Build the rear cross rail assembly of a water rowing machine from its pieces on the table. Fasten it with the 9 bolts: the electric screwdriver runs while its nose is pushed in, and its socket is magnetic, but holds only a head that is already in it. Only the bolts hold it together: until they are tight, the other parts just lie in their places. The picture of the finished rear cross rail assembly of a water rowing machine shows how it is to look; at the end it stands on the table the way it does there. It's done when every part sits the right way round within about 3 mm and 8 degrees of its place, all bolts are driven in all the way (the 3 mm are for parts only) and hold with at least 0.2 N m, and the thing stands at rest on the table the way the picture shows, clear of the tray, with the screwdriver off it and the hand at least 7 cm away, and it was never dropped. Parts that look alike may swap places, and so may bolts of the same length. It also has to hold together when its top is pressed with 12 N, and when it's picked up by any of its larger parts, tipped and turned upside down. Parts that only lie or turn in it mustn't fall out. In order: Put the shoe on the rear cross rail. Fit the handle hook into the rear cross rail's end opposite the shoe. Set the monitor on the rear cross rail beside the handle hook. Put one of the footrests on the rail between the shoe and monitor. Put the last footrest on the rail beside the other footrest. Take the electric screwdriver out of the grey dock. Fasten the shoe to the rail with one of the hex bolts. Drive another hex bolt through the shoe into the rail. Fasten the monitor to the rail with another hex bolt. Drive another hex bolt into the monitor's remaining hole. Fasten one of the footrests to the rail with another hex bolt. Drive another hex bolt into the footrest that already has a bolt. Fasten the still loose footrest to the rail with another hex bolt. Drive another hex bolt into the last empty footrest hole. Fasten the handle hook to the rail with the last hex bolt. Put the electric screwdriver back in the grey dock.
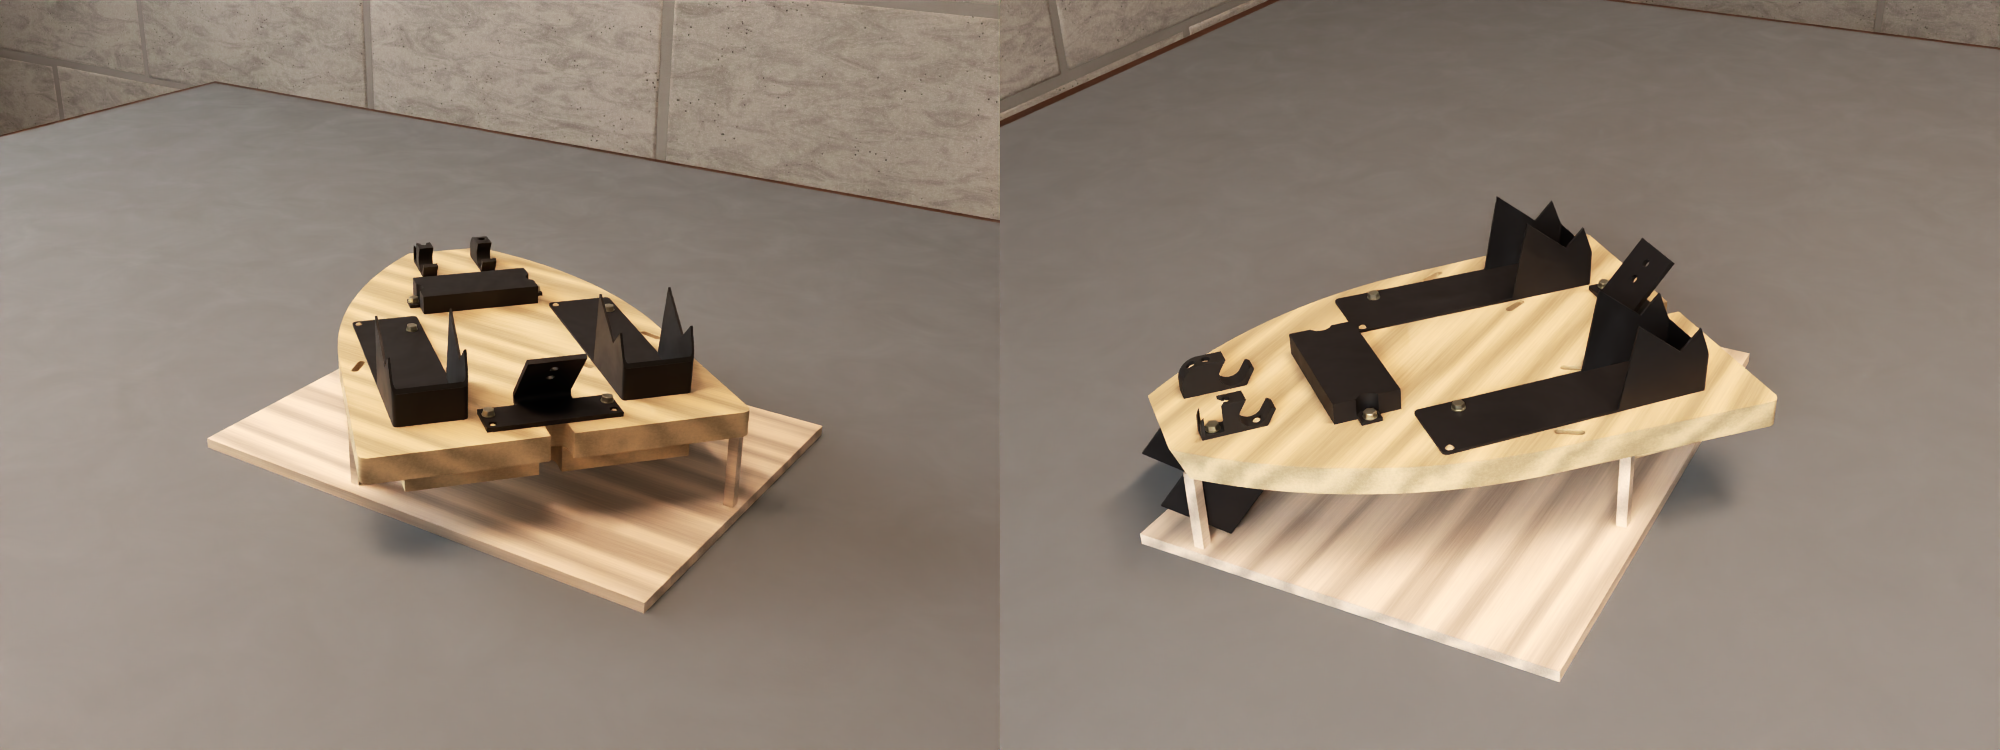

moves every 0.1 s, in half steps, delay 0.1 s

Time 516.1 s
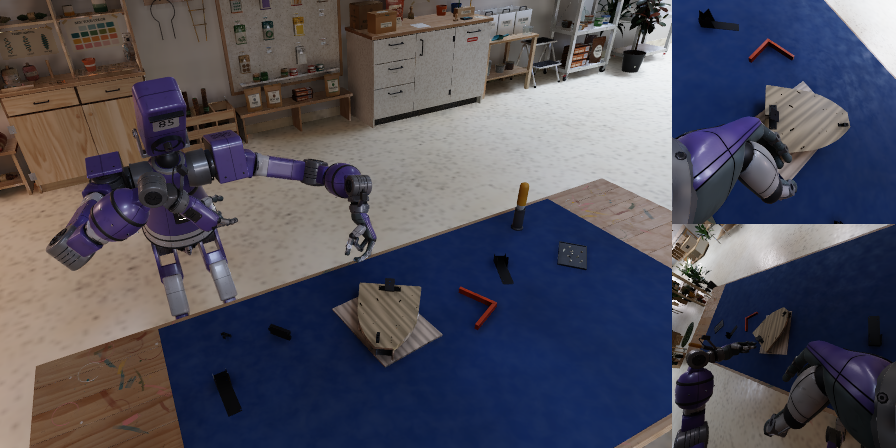C533 R415673532537533587555567450035t515512627i515580627m506544571r490540563e319679498 L502730550444560443425434504024t515473624i524434625m507434625r490460566e470702639

R517468518558510491500t500506498i500496499m500500497r500500497 L471482512478546470500
R515466513558510491500t499478499i498524499m500500505r500500505e499538504 L470482513480544470500
R513468506558510491500 L468484515481544468500
R511470499557510493500t500483499i499517499 L466484514480544466500
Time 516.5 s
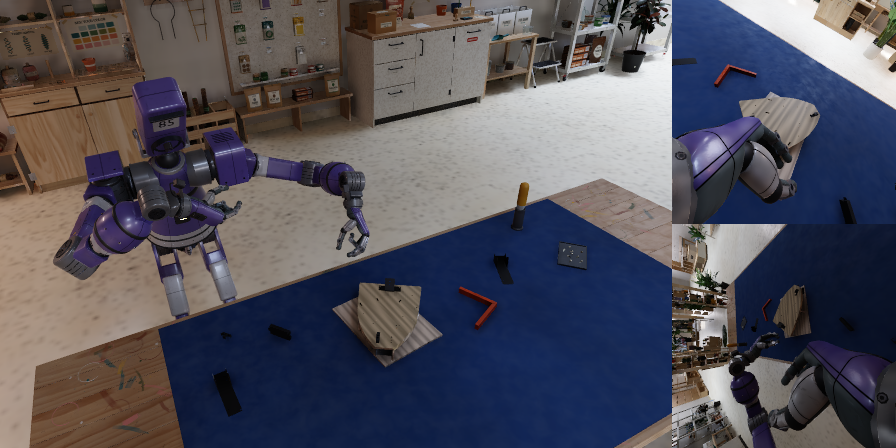C533 R419665535544494589557579477035t515513625i515582627m506543571r490540563e319688499 L495727553441566453419455539024t515473624i524434625m507434625r490460566e466706646

R509472492556510495500i500504499 L465482512480542464500
R509474486558510496500t500500499i500499499 L465482512483542463500
R509476480558510496500t500505500i500496500 L466482514483540461500
R510478476558510498500t500511500i500491501m500500497r500500497 L468482515483540461500
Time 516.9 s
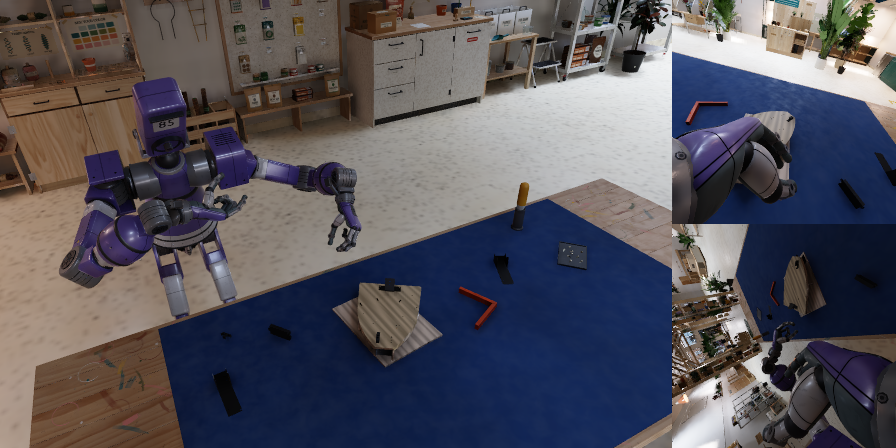C533 R421657533550458576559581506049t515503624i515590625m506544574r490540566e319697501 L488724556447576461427483566024t515473624i524434625m507434625r490460566e461713649

R509480471557510500500t501515499i501486500 L467482512484538459500
R509482465559510500500t501514499i501487500m500500497r500500497 L463482511484538459500
R507486460558510502500t501517497i501483498m500500497r500500497 L463482511484538459500
R505486453558510502500t501509498i501491499m500500497r500500497 L461482510485538457500
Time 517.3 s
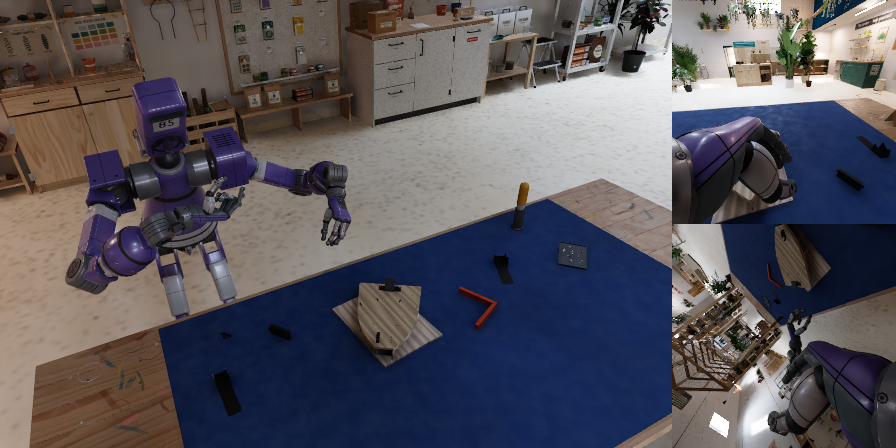C533 R424652526555432549560572534026t516519623i516576625m506544571r490540563e319705504 L481720558462585464447511584024t515473624i524434625m507434625r490460566e456718652

R504490451558508502500t501514497i501486497m500500497r500500497 L460482508485536457500
R503496453556508502500t501506499i501494499m500500497r500501497 L460484506487534458500
R503502453558510504500t501506499i501493499m500500497r500501497 L461484504487536456500
R501508452558510504500t500499500i500500501m500500497r500501497 L461484502487534458500
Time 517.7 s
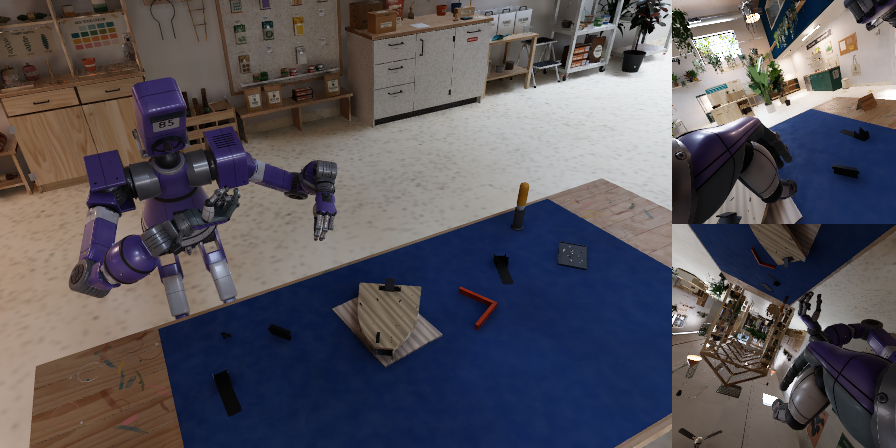C533 R425650514558420514561555557006t517532621i517562623m506544567r490541559e318711506 L474717560481591463477532592024t515473624i524434625m507434625r490460566e451723654

R500516449558508504500t500502500i500498500m500500497 L465486503488528465500
R500522449558508504500t500499500i500502500m500500497r500501498 L473490504492522474500
R500526448558508504500t500502499i500498499m500501498 L485494501495514484500
R501532446557508506500t500499500i500502500m500501498r500501499 L492498499497508491500
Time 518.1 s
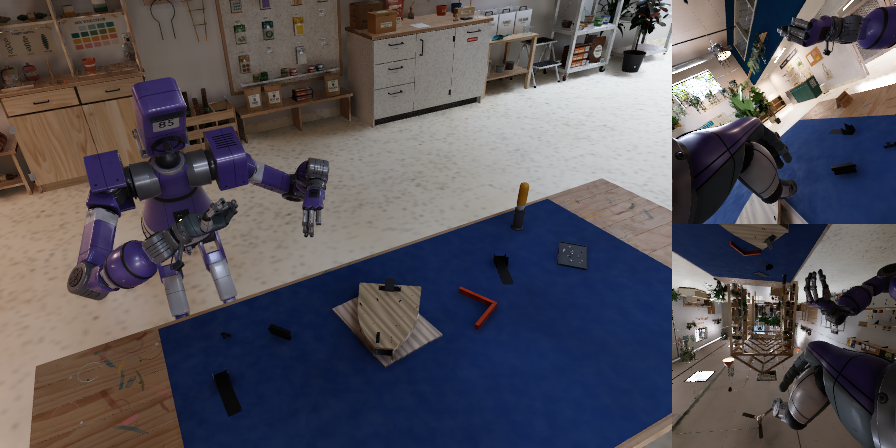C533 R425654502561424477564530571005t517533621i517561623m506544563r490542556e315715508 L468714560495591459503542591024t515473624i524434625m507434625r490460566e448725654

R499540445557508506500t500501500i500499500m500501499r500501499
R498546447557508506500t500498501i500502501m500501499r500501499
R498552449559508507500t500501500i500499500
R497554451559506507500t500499500i500501500
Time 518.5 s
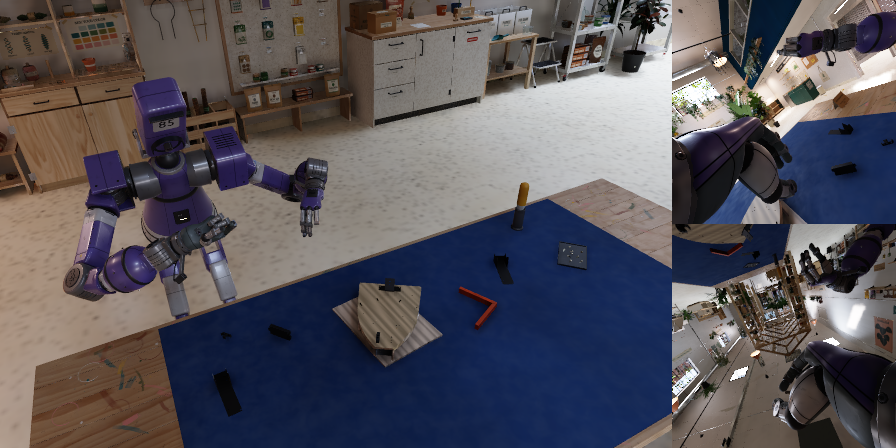C533 R425663490562443446567502574006t517532621i517562624m506545562r490543555e311716509 L467714560497591458506542590024t515473624i524434625m507434625r490460566e448726654

R495558456557506506500t500502499i500498499
R494562460556508508500t500499500i500501500r500501500
R494566467556508508500t500501500i500499500
R492570468558508509500t500503499i500497499m500500501r500500501
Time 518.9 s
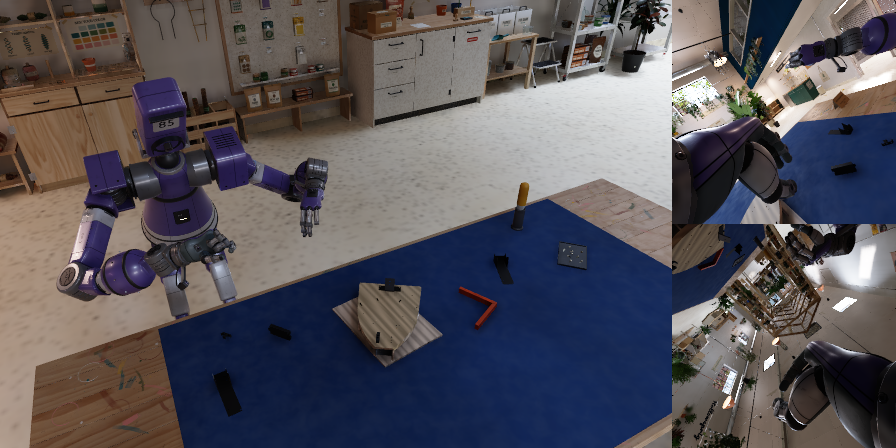C533 R424676480561473425571476566005t517533620i517561623m506545561r490544555e307715508 L467714560497591458506542590024t515473624i524434625m507434625r490460566e448726654

R490576473558506509500t500504499i500495499
R488576479556506508500
R486580485556508508500
R485584489556508510500
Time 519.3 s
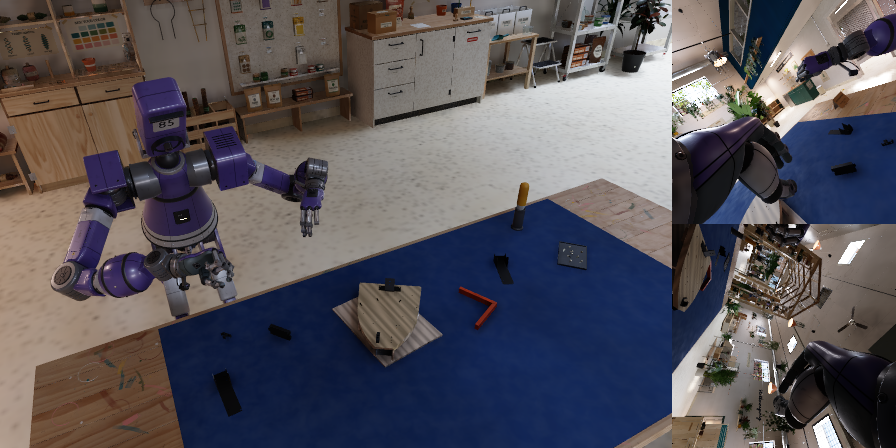C533 R422694474558510419576456548000t517536620i517557622m506545562r490544555e303714508 L467714560497591458506542590024t515473624i524434625m507434625r490460566e448726654

R484588492558508510500
R484586499558506510500
R482586505558508510500
R479584508558508510500
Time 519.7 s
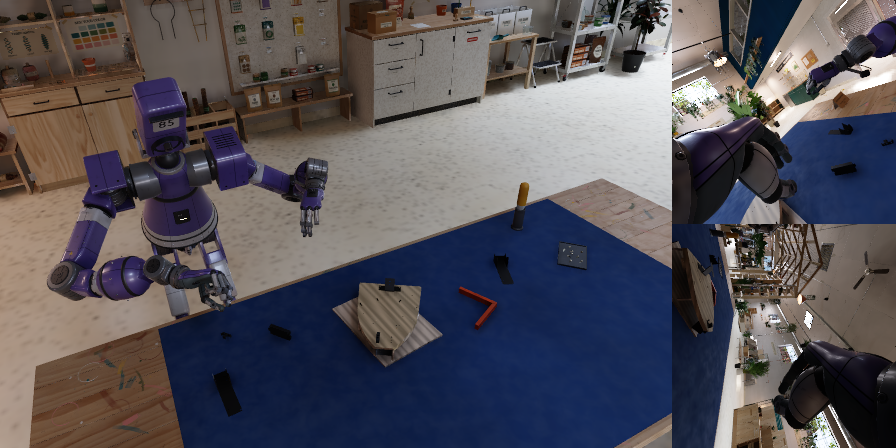C533 R418713474551546428581447524000t517537619i517557622m506545562r490544556e300714509 L467714560497591458506542590024t515473624i524434625m507434625r490460566e448726654

R478584516557508512500
R476580522557506512500
R475578530557506512500
R474574534556506514500
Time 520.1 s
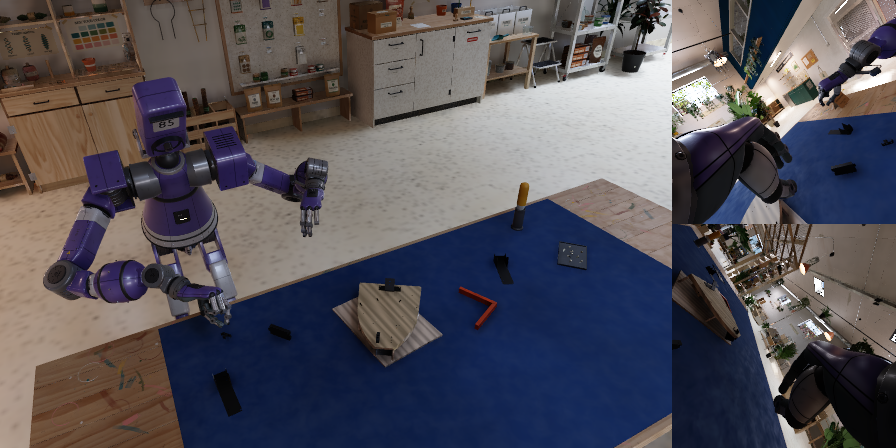C533 R412734479542579455587451494000t517537619i517557622m506545562r490544556e297714509 L467714560497591458506542590024t515473624i524434625m507434625r490460566e448726654

R474572542554506516500
R470572547556508514500
R470572553558506515500
R469570555558506517500 L499500502
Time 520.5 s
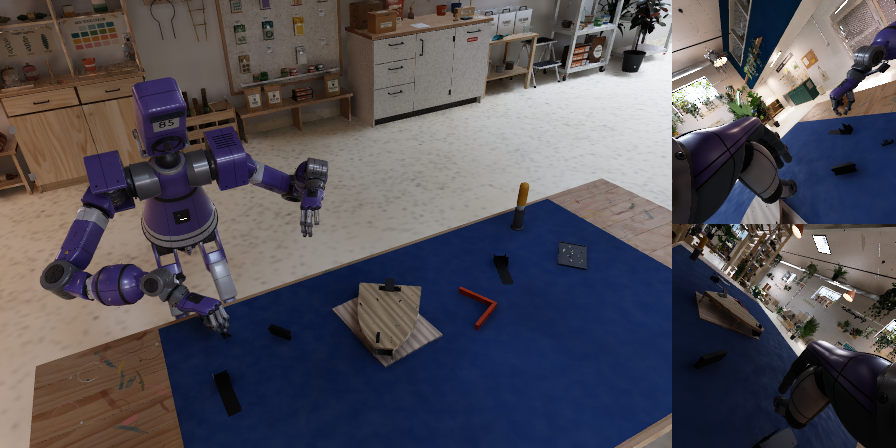C533 R406748488532593483590464475000t517537619i517557622m506545562r490544556e295714509 L468714560497591458506542590024t515473624i524434625m507434625r490460566e448726654

R470568560556506516500
R472566560552506515500e492506506 L500500500
R472558552546504513500
R479544537537504510500
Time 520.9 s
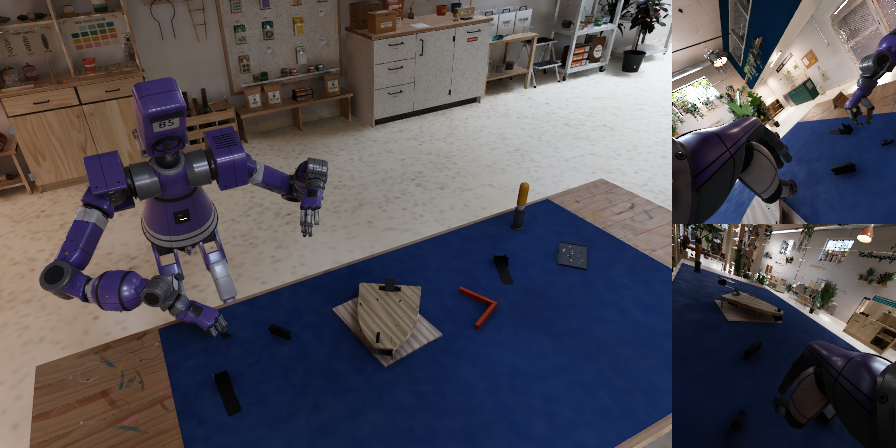C533 R400762502521596519592487462000t517537619i517557622m506545562r490544556e293715511 L467714560497591458506542590024t515473624i524434625m507434625r490460566e448726654

R487530525525502508500
R492520516515502505500
R494514511510500503500
R495512509508500502500
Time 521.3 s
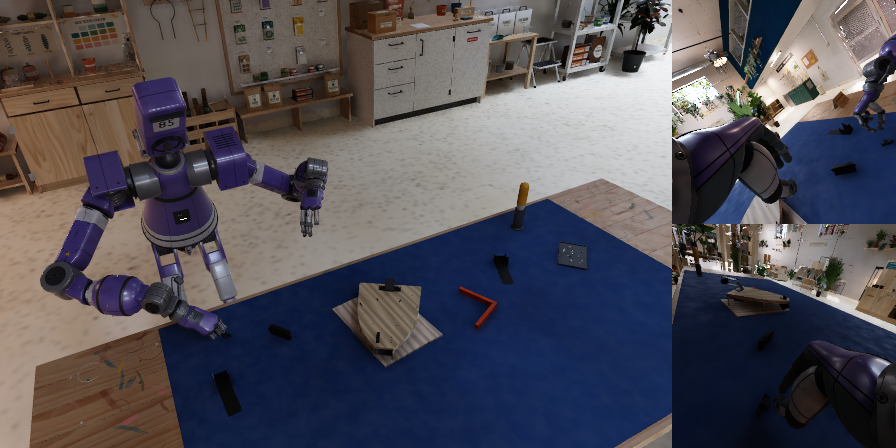C533 R397767507518592534591498459000t517537619i517557622m506545562r490544556e293717512 L467714560497591458506542590024t515473624i524434625m507434625r490460566e448726654

R498508506
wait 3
Rt498500500i501500500
Rt498494503i500507502m500500502r500499501
Rt499478507i498523505m500498506r500498505
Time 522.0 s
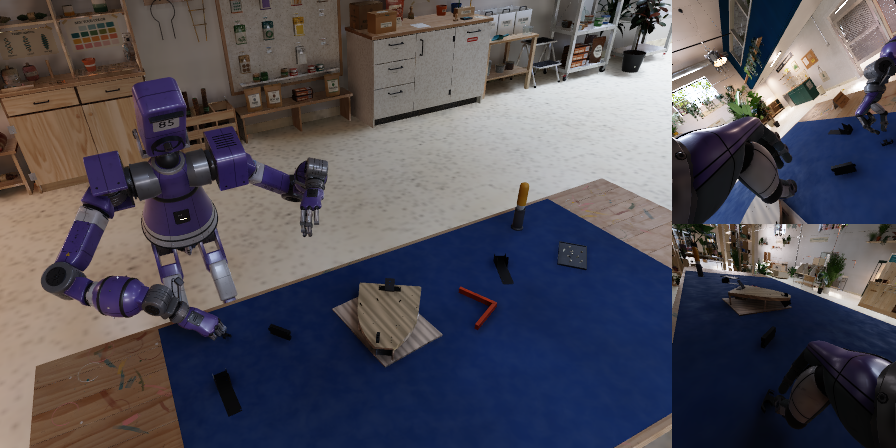C533 R396769508517591537591500459000t517537619i517557622m506545562r490544556e293717512 L467714560497591458506542590024t515473624i524434625m507434625r490460566e448726654

Rt499456504i497543502m500499508r500498507
Rt500461501i498537500r500500507
Ri500525496m500500506r500499506
Rt500488497
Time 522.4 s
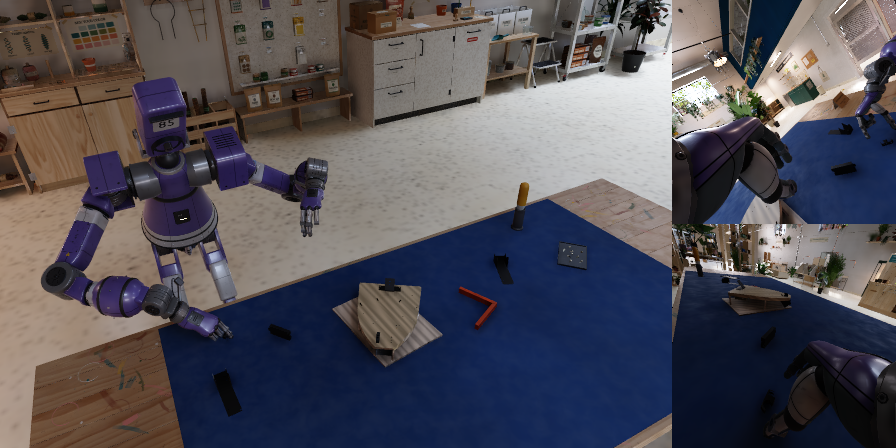C533 R396769508517592537591500459056t515499626i515596626m506544570r490541562e293717512 L467714560497591458506542590024t515473624i524434625m507434625r490460566e448726654

Rm500499503
Rt500497499
Rm500500501
hold
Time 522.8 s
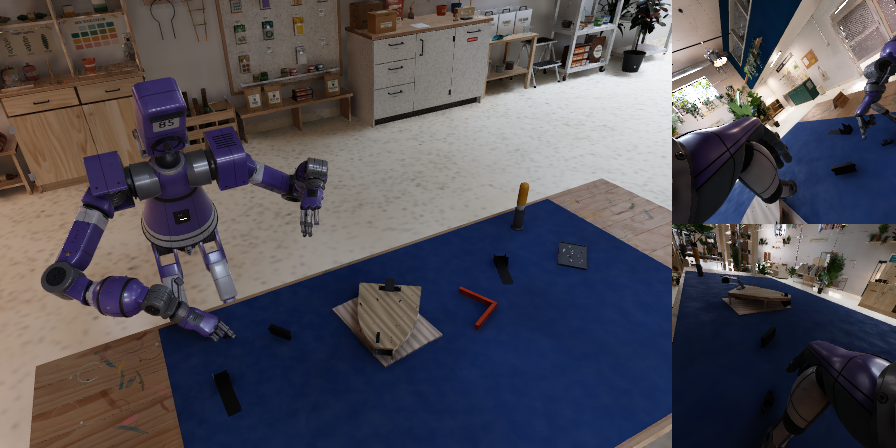C533 R396769508517592537591500459070t515488623i515602625m506544574r490541566e293717512 L467714560497591458506542590024t515473624i524434625m507434625r490460566e448726654

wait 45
Rt500509501i500496500
Rt500515501i500490500
Rt500515499i500490500
Rt500512494
Rt500512486i500493490
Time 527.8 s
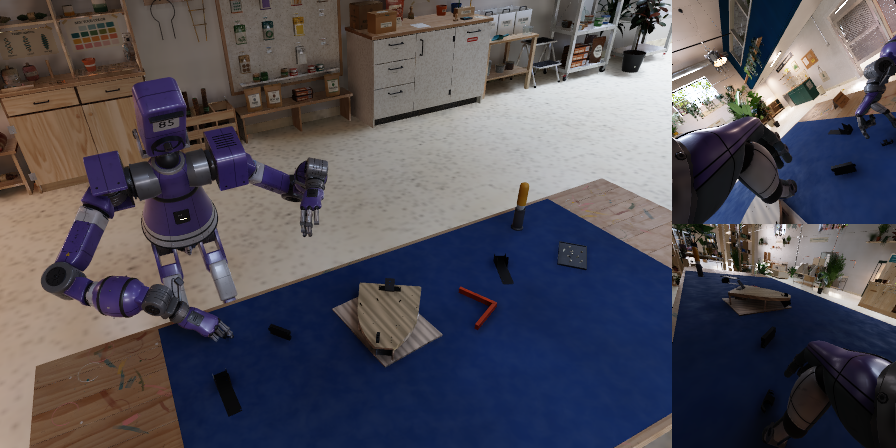C533 R396769508517592537591500459049t515503623i515591626m506544574r490541566e293717512 L467714560497591458506542590024t515473624i524434625m507434625r490460566e448726654

Rt500511485i500489483
Rt500505491i501489483
Rt500503495i500497493
Rt500501500i500501501
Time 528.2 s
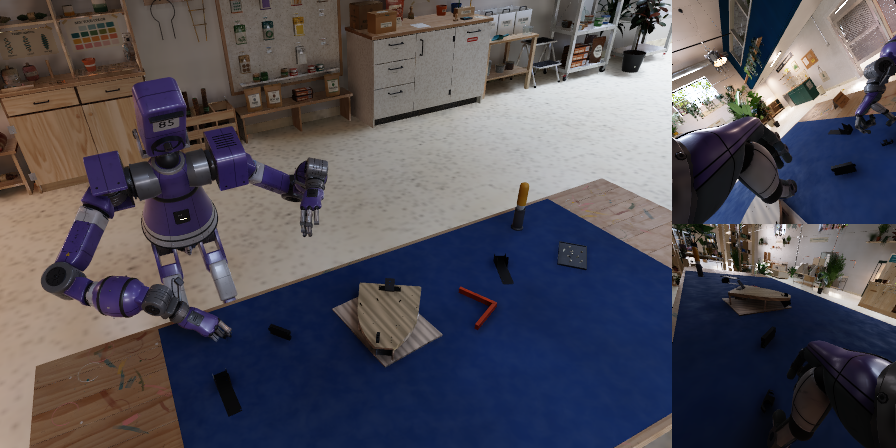C533 R396769508517592537591500459031t516515609i516578609m506544574r490541566e293717512 L467714560497591458506542590024t515473624i524434625m507434625r490460566e448726654

Rt500506499i500497501m500500498r500500499
Rt501509498i501491498m500500497r500500497
Rt501513497i502487496m500500497
Rt501510496i502490495m500500497r500500497
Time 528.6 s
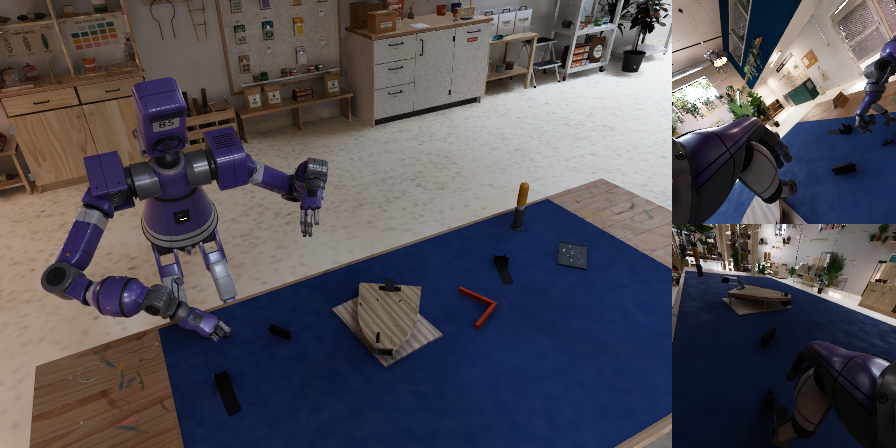C533 R396769508517592537591500459021t516522607i516573609m506544572r490541564e293717512 L467714560497591458506542590024t515473624i524434625m507434625r490460566e448726654

Rt500493500i499507499m500500503r500500503
Rm500500503
hold
Rr500500501
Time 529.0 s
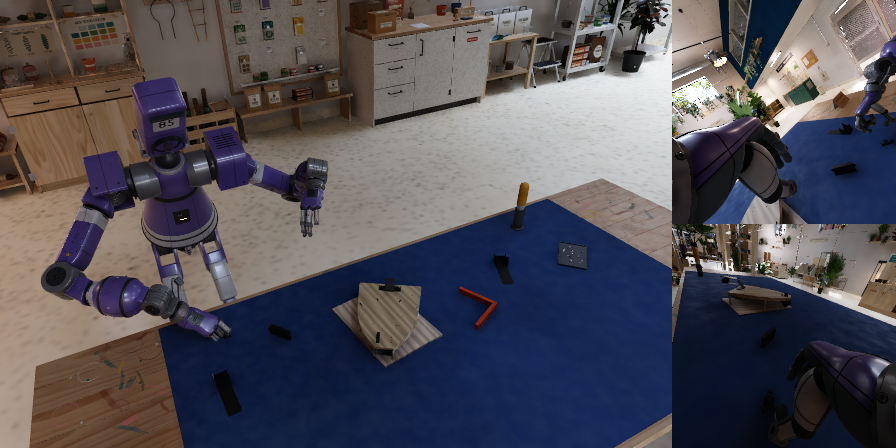C533 R396769508517592537591500459026t516519606i516576607m506544574r490540566e293717512 L467714560497591458506542590024t515473624i524434625m507434625r490460566e448726654

hold
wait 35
R504508508502502501500
R512520521502504501500
R515530526
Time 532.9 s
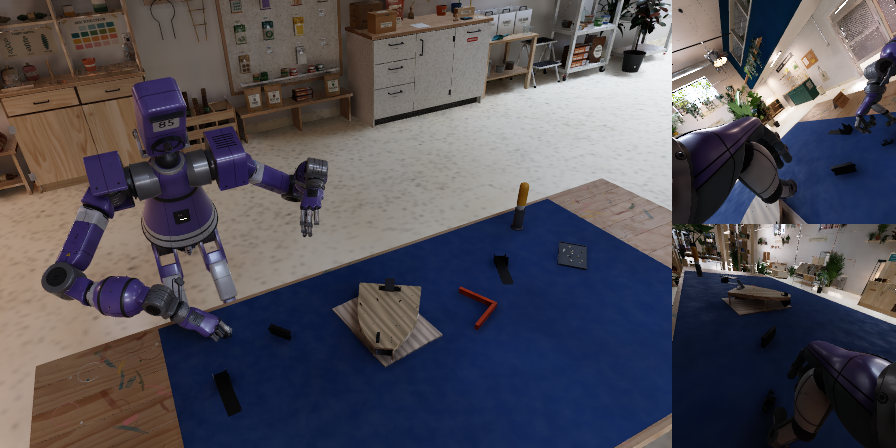C533 R397770509517591537591500458029t516517607i516577607m506544574r490540566e293718512 L467714560497591458506542590024t515473624i524434625m507434625r490460566e448726654

R514534521500502500500
R509534511
R504530506
R500522500
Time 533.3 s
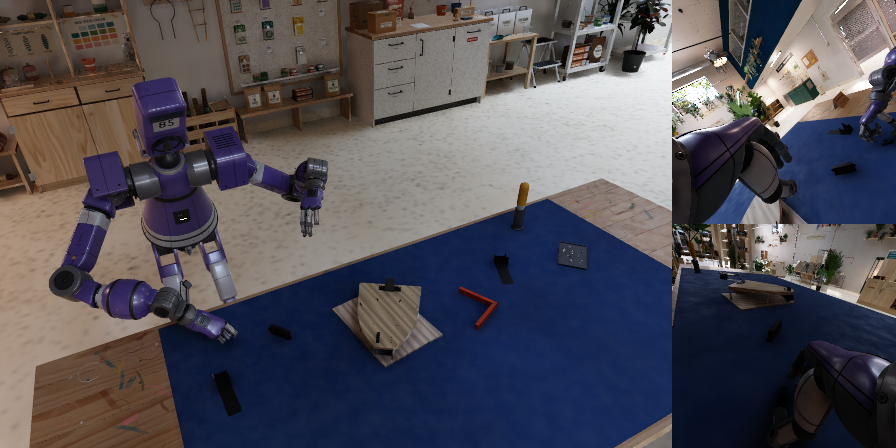C533 R399777513517591537590501457029t516517607i516577607m506544574r490540566e296723515 L467714560497591458506542590024t515473624i524434625m507434625r490460566e448726654

R498516499
R500510500
hold
hold
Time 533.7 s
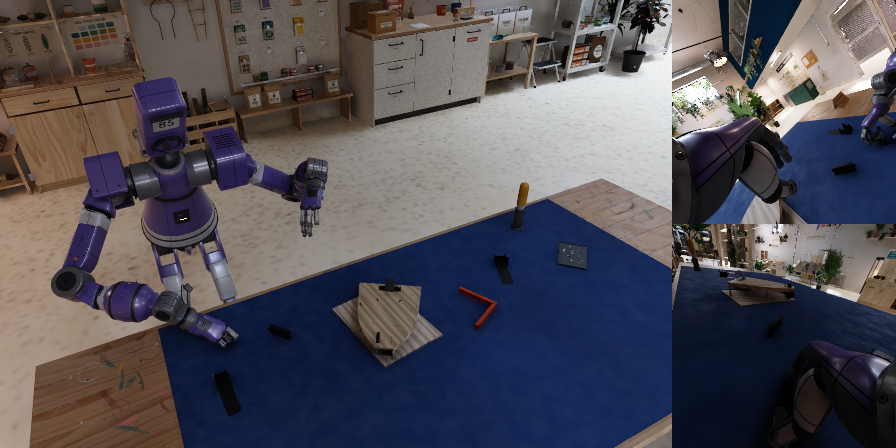C533 R399780513517591537590500457029t516517607i516577607m506544574r490540566e296723515 L467714560497591458506542590024t515473624i524434625m507434625r490460566e448726654

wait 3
R500502500
R500504500
hold
R499504502
hold
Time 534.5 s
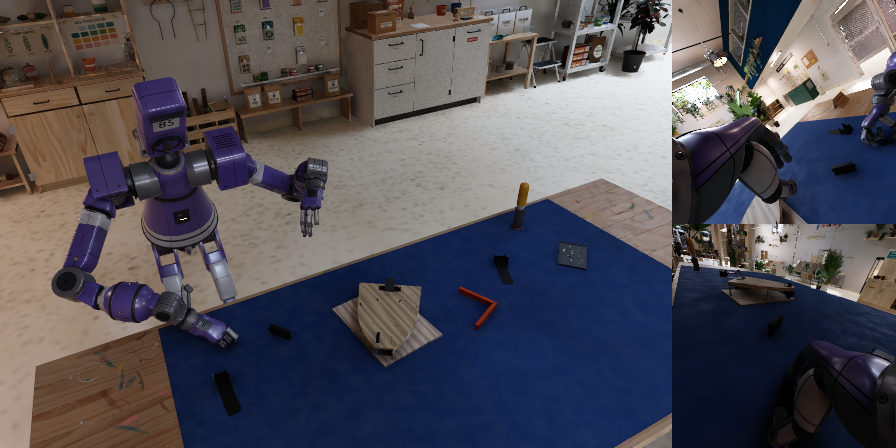C533 R399780513517591537590500457029t516517607i516577607m506544574r490540566e296724515 L467714560497591458506542590024t515473624i524434625m507434625r490460566e448726654

R500504500
R500504500t500499500
hold
Ri500500501
R500502500t500504500i500496501
Rt500505500
Rt501509500i501491500
Rt501510500i501488500
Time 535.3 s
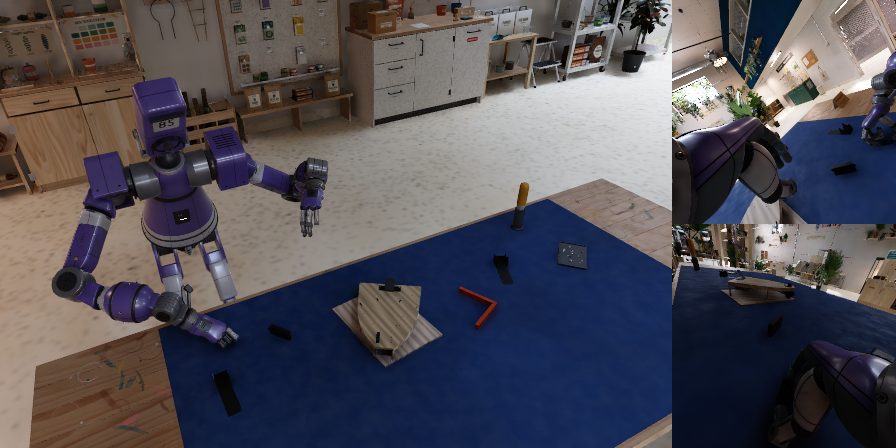C533 R400780513517591537590500457023t516521607i516574608m506544574r490540566e296724515 L467714560497591458506542590024t515473624i524434625m507434625r490460566e448726654

Ri501489500
Rt499499500i500500499
R499504502t499498498i500499498m500500498r500500498
Rt499499498i500498498m500500497r500500497
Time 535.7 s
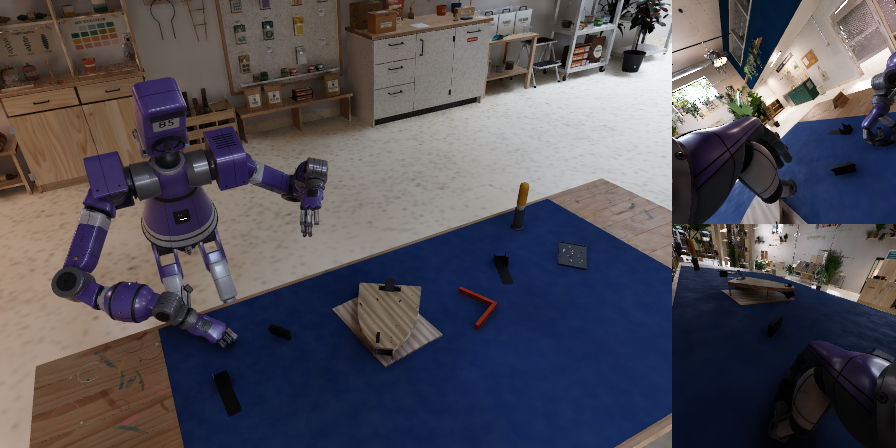C533 R399780513517591537590500457017t517524607i517569608m506544574r490540566e296724515 L467714560497591458506542590024t515473624i524434625m507434625r490460566e448726654

Rt500502499i501495499m500500497
R500500500m500500497r500500497
Rm500500497r500500497
R500502500m500500497
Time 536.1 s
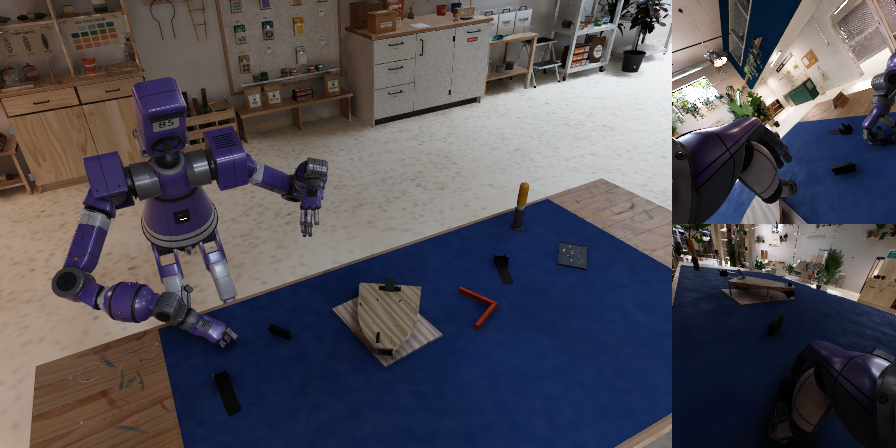C533 R399780513517591537590501457017t517523606i517568608m506544569r490541562e296724515 L467714560497591458506542590024t515473624i524434625m507434625r490460566e448726654

Rm500500497r500500497
Rm500500497
Rm500500497r500501498
Rm500501498r500501498
hold
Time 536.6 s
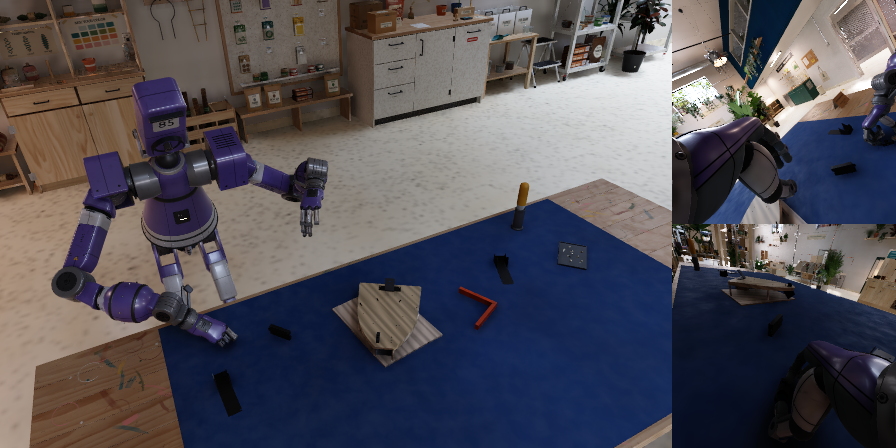C533 R399780513517591537590501457017t517524606i517568608m506544565r490541559e296724515 L467714560497591458506542590024t515473624i524434625m507434625r490460566e448726654

Rr500501499
hold
Re505566556
hold
hold
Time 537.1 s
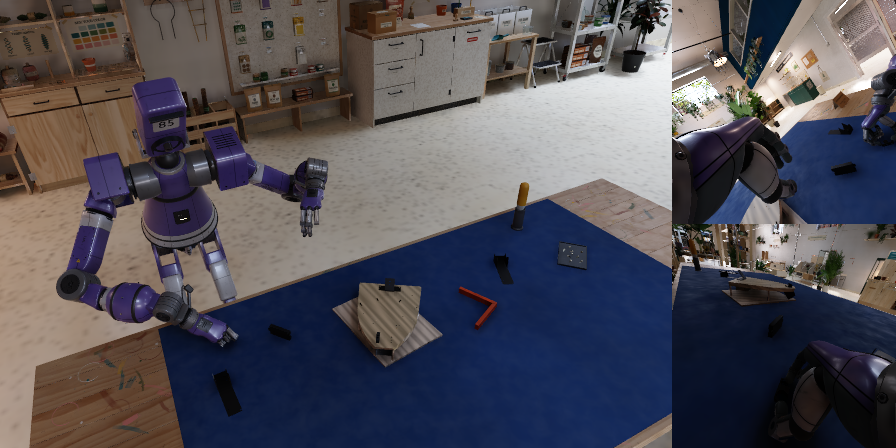C533 R399780514517591538590501457017t518524606i517568608m506545565r490542557e296732522 L467714560497591458506542590024t515473624i524434625m507434625r490460566e448726654

R499498497i500495499
R501490498
R499478497500502500500t499502499
R499466497498502499500
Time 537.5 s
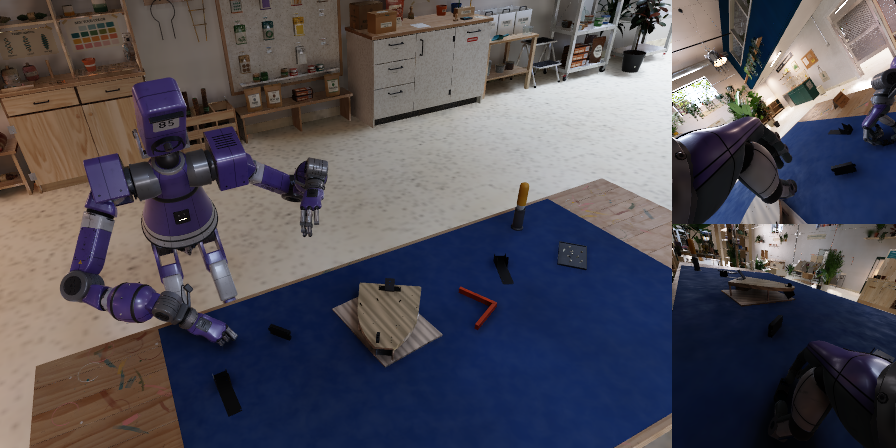C533 R399779513517591537590501457017t518524607i517568608m506545565r490542557e296732522 L467714560497591458506542590024t515473624i524434625m507434625r490460566e448726654

R491464489492504506500
R474472470479508518500
R461478451468512527500
R454484441462514534500
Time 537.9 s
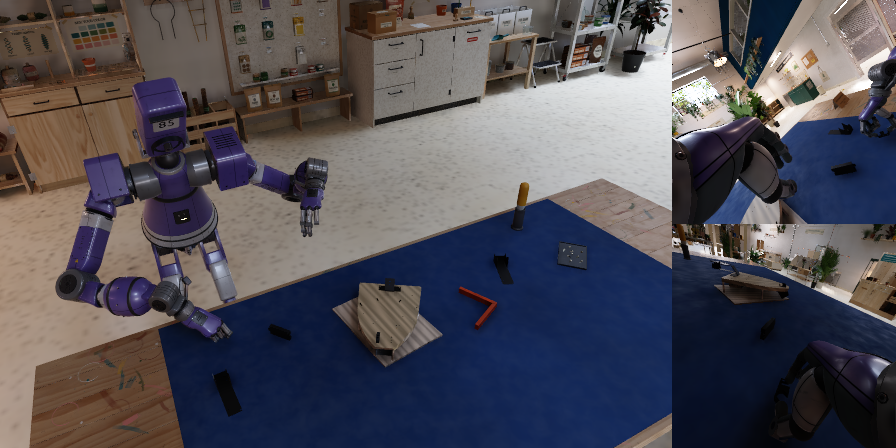C533 R396773509511596527588503453017t517524607i517568608m506545565r490542557e295729520 L467714560497591458506542590024t515473624i524434625m507434625r490460566e448726654

R453490438459516535500
R451492438457518536500
R450492435456518538500
R451494438458516537500
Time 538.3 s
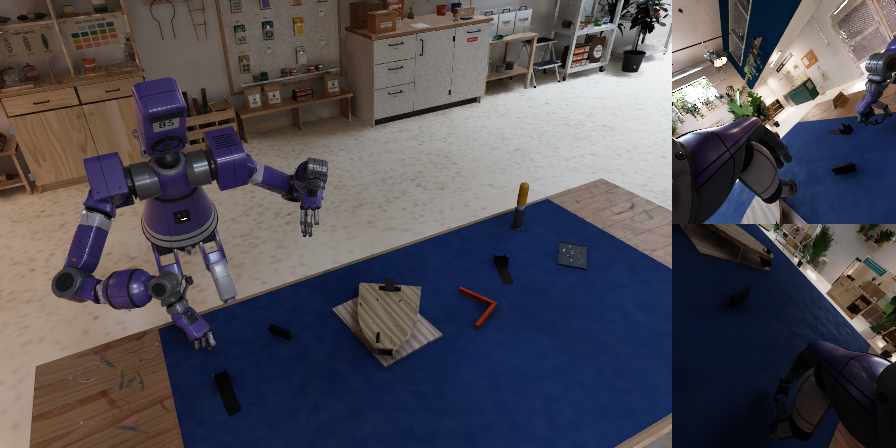C533 R385771495488599498580508441017t517524607i517568608m506545565r490542557e295725517 L467714560497591458506542590024t515473624i524434625m507434625r490460566e448726654

R451496438458516537500e517486487
R448500439456516538500
R448500439456516538500
R447502438458516537500
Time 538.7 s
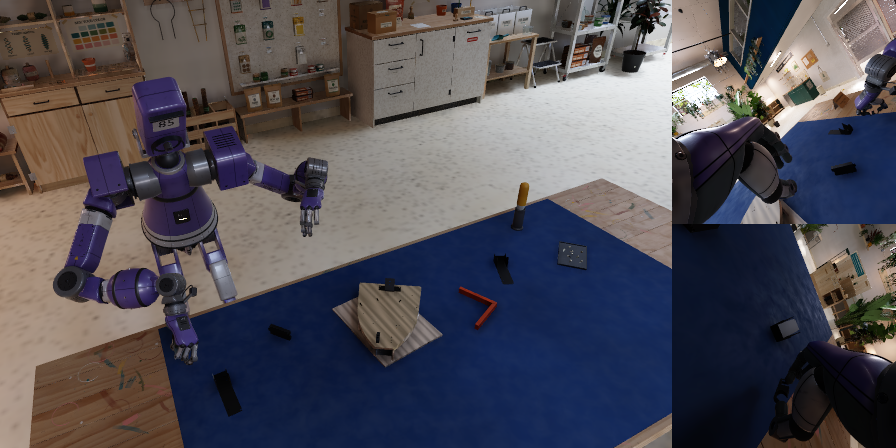C533 R373770481462588472570508429017t517524607i517568608m506545565r490542557e298723514 L467714560497591458506542590024t515473624i524434625m507434625r490460566e448726654

R448500439459516535500
R453500445462514532500
R461500453468512527500e517496493
R473500466477508520500
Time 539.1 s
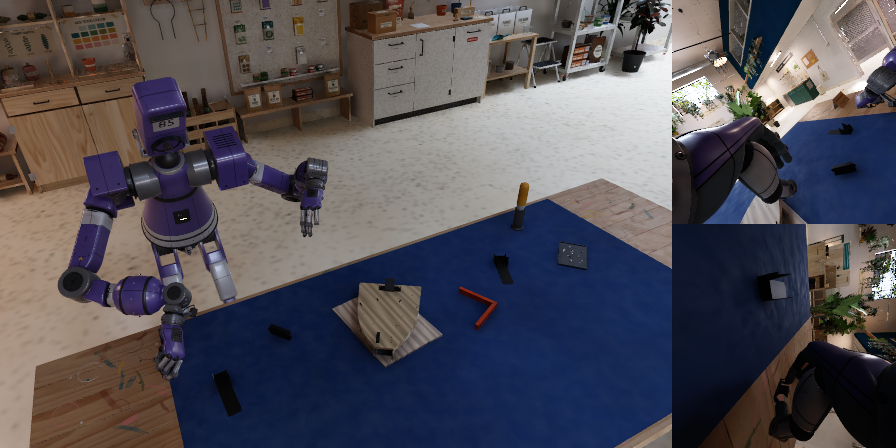C533 R362769468440566456561502421017t517524607i517568608m506545565r490542557e302723514 L467714560497591458506542590024t515473624i524434625m507434625r490460566e448726654

R485500480486504512500
R492502491494502506500
hold
hold
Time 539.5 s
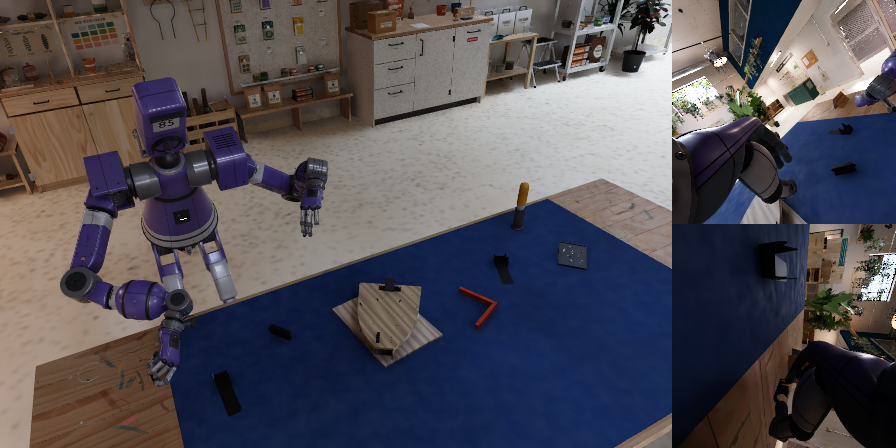C533 R359768464433557452558499419017t517524607i517568608m506545565r490542557e304722513 L467714560497591458506542590024t515473624i524434625m507434625r490460566e448726654

hold
Rt500502499
B499502500
B497507500
B494512500
B491517500
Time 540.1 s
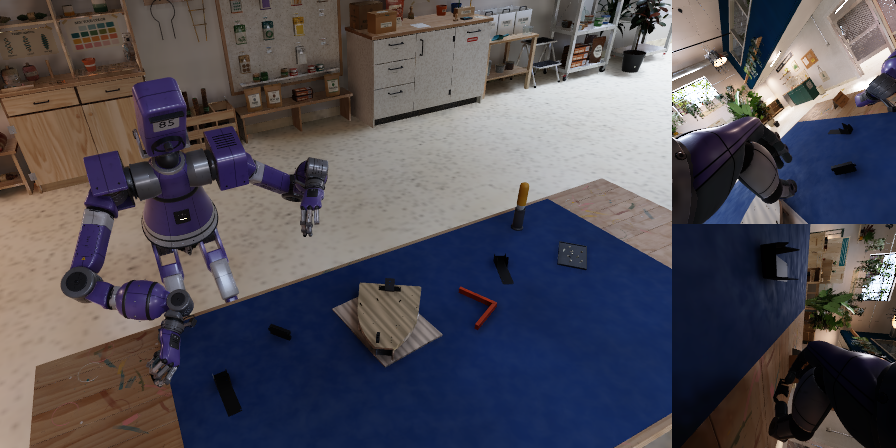C533 R359769464434558452558499419017t517524607i517568608m506545565r490542557e304722514 L468714561497591458506542590024t515473624i524434625m507434625r490460566e449726655

B488522500
B486527500
Ri501496498 B485530500
R502498501 B483533500
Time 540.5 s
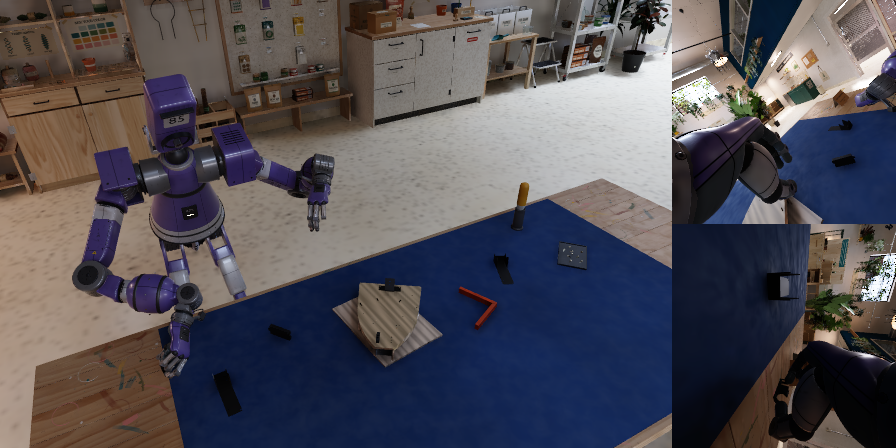C533 R365769472434557452558499419017t517524607i517568608m506545565r490542557e310722522 L474714569497591458506542590024t515473624i524434625m507434625r490460566e455726663

B482536500
B481537499
B480539499
B480538500
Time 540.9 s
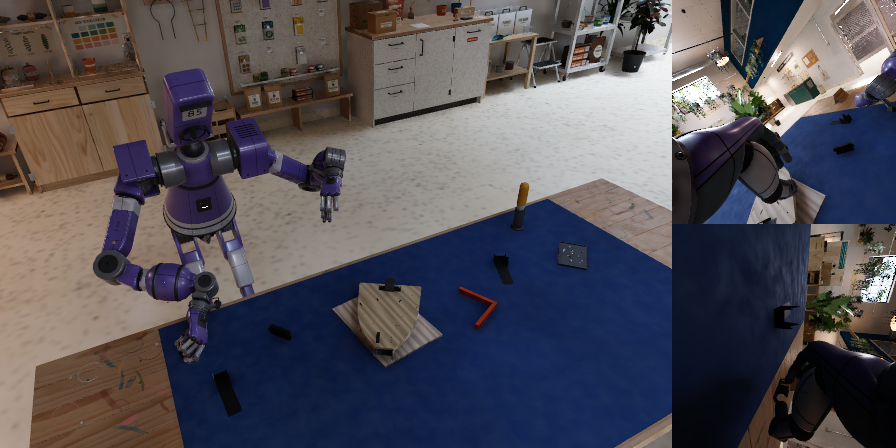C533 R375768485433557452558499419017t517524607i517568608m506545565r490542557e320722535 L484714582497591458506542590024t515473624i524434625m507434625r490460566e465726676

B480538500
B481537500
B482535500
B484532500
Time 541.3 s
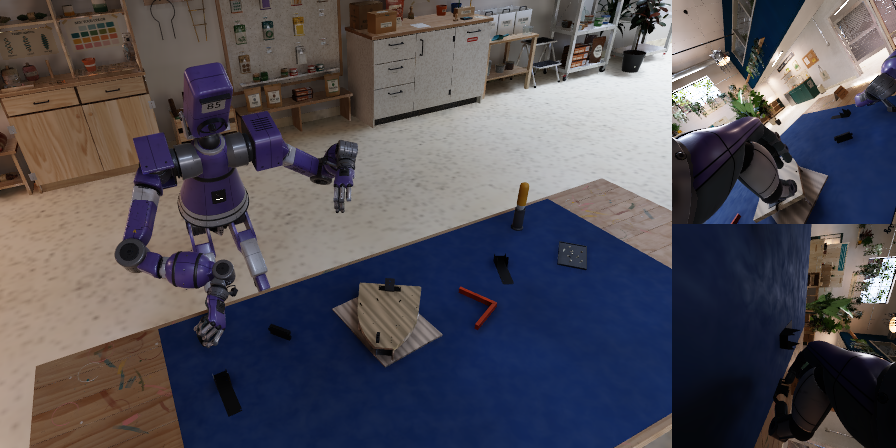C533 R386768500433557452558499418017t517524607i517568608m506545565r490542557e331722549 L494714596497591458506542590024t515473624i524434625m507434625r490460566e475726690

B486528500
B488524500
B490520500
B492515500
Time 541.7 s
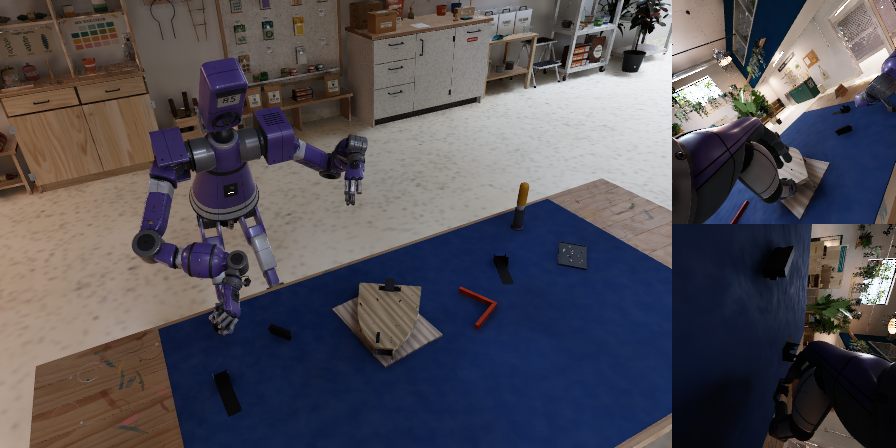C533 R394768510433557452558499419017t517524607i517568608m506545565r490542557e339722560 L503714607497591458506542590024t515473624i524434625m507434625r490460566e484726701

B494510500
hold
hold
hold
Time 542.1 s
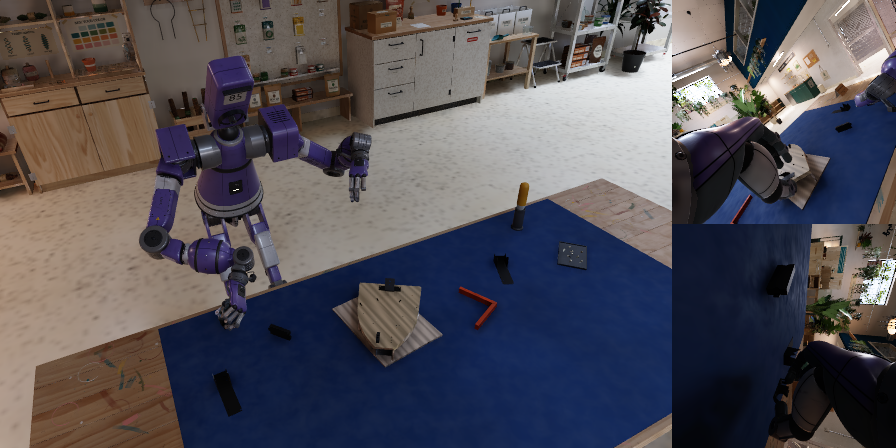C533 R397768515433557452558499419017t517524607i517568608m506545565r490542557e342722564 L506714611497591458506542590024t515473624i524434625m507434625r490460566e487726705

hold
hold
hold
hold
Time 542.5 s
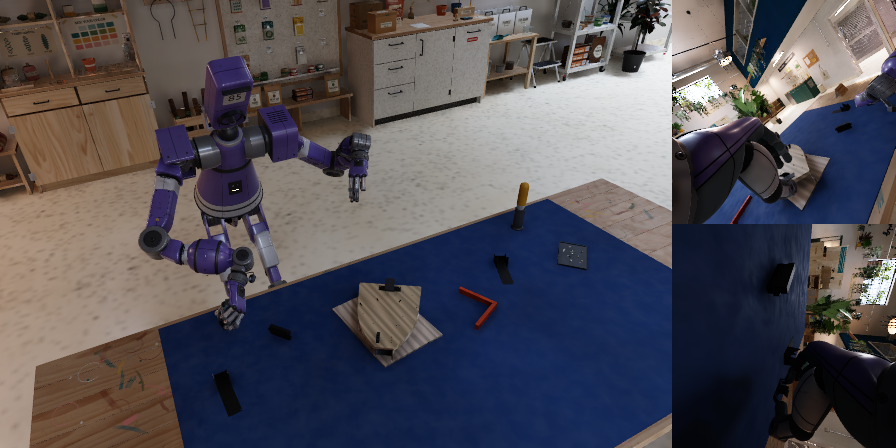C533 R397768514433557452558499419017t517524607i517568608m506545565r490542557e342722564 L506714611497591458506542590024t515473624i524434625m507434625r490460566e486726705

hold
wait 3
R501504498
R503516497
R505528497502498501500
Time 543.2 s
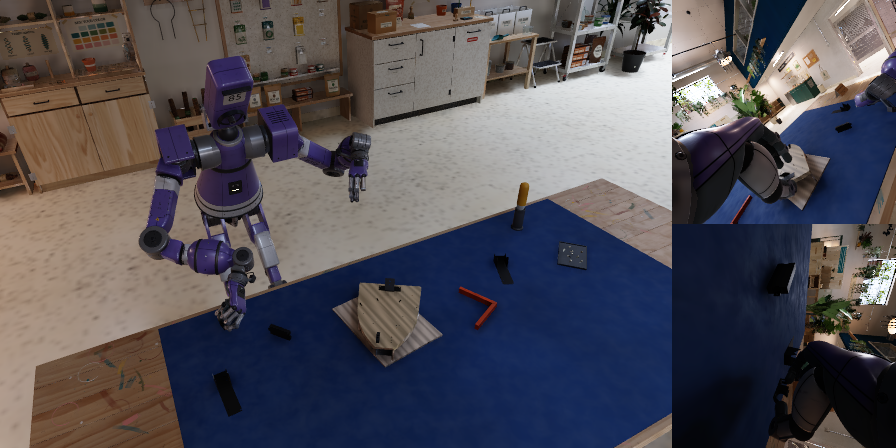C533 R397769514433557452558499418017t517524607i517568608m506545565r490542557e342723564 L506714611497591458506542590024t515473624i524434625m507434625r490460566e487726705

R503532497
R501528498
R500522500
R500518500
